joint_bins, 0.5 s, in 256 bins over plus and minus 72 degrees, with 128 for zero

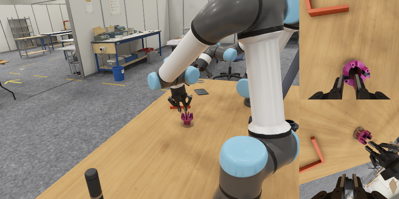R joints -18 -22 147 134 42 -30, 427 -208 189, 32 68 -66, -40 73 56, 13. L joints 31 14 115 132 76 -48, 404 -11 102, -9 -24 -97, -97 -18 13, 22. Camera 34 938 586, 48 -79 -38, -87 -49 -8

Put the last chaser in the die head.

157 148 133 193 127 117 23 111 113 128 104 100 75 72
